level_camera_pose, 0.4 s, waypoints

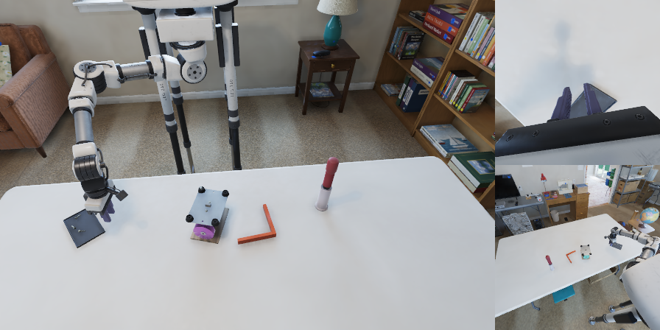R -478 786 591, -8 100 1, -2 1 -100, 24. Base. Camera 851, -1 69 73, 100 1 0
R380696398492600501498501400024 B500500500

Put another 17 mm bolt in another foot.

R354704392500600501511501401024
